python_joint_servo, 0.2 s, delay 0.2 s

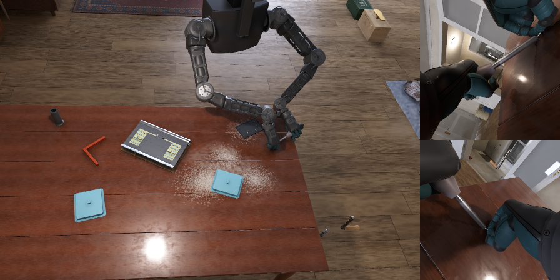R joints 53 11 -77 74 20 -66 66, 599 31 -5, 0 1 -100, 100 6 0, 0, tips 17 41 106, 19 50 107, 7 45 62, -10 43 56. L joints 55 39 -96 96 -22 -71 81, 609 192 24, 55 40 -73, -83 24 -50, 0, tips 36 -63 103, 20 -35 71, 6 -34 70, -9 -31 65. Torso joints 401. Base. Camera 1385 -774 1419, -53 28 -80, 36 93 8
right.servo_j([0.919, 0.196, -1.342, 1.291, 0.353, -1.143, 1.152])
right.gripper.move(0.000)
right.move_thumb(0.017, 0.041, 0.106)
right.move_index(0.019, 0.050, 0.107)
right.move_middle(0.007, 0.045, 0.062)
right.move_ring(-0.010, 0.043, 0.056)
left.servo_j([0.961, 0.685, -1.681, 1.680, -0.389, -1.232, 1.411])
left.gripper.move(0.000)
left.move_thumb(0.036, -0.063, 0.103)
left.move_index(0.020, -0.035, 0.071)
left.move_middle(0.006, -0.034, 0.070)
left.move_ring(-0.009, -0.031, 0.065)
torso.move(0.401)
base.move(0.000, 0.000, 0.000)

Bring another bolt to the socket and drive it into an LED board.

right.servo_j([0.918, 0.194, -1.343, 1.288, 0.353, -1.142, 1.151])
right.move_thumb(0.021, 0.061, 0.092)
right.move_index(0.024, 0.032, 0.093)
left.servo_j([0.965, 0.680, -1.680, 1.684, -0.382, -1.242, 1.394])
left.move_thumb(0.035, -0.064, 0.102)
left.move_index(0.021, -0.044, 0.057)
left.move_middle(0.005, -0.047, 0.060)
left.move_ring(-0.010, -0.043, 0.051)
